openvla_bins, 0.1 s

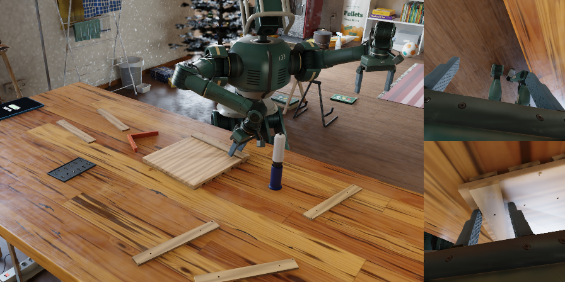R 93 38 1688, -33 66 67, -68 32 -66, 42. L 582 -190 1571, -3 89 46, -97 8 -22, 110. Base. Camera 1592, 2 -89 -45

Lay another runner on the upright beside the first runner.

128 127 127 128 128 128 117 128 128 128 128 128 128 255 128 128 128
